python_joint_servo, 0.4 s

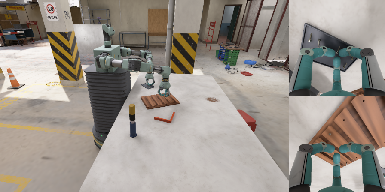R joints 97 33 -114 76 -100 81 65, 594 -225 75, 2 7 -100, -67 74 4, 13, tips 0 -15 133, 13 7 132, -12 7 132. L joints 79 35 -98 116 -135 98 63, 416 133 10, 0 0 -100, 99 16 0, 11, tips 0 14 133, 12 -6 132, -12 -7 133. Torso joints 301. Base. Camera 585 -1430 702, -13 88 -47, 99 14 0
right.servo_j([1.694, 0.574, -1.984, 1.331, -1.743, 1.406, 1.128])
right.gripper.move(0.013)
right.move_thumb(0.000, -0.015, 0.133)
right.move_index(0.013, 0.007, 0.132)
right.move_middle(-0.012, 0.007, 0.132)
left.servo_j([1.375, 0.605, -1.716, 2.026, -2.352, 1.703, 1.095])
left.gripper.move(0.011)
left.move_thumb(0.000, 0.014, 0.133)
left.move_index(0.012, -0.006, 0.132)
left.move_middle(-0.012, -0.007, 0.133)
torso.move(0.301)
base.move(0.000, 0.000, 0.000)

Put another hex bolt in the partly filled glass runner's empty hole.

right.servo_j([1.753, 0.728, -1.836, 1.708, -1.681, 1.246, 1.405])
right.move_index(0.013, 0.008, 0.132)
left.servo_j([1.359, 0.603, -1.722, 2.014, -2.365, 1.689, 1.096])
left.gripper.move(0.009)
left.move_thumb(0.000, 0.012, 0.133)
left.move_index(0.010, -0.005, 0.133)
left.move_middle(-0.010, -0.006, 0.133)
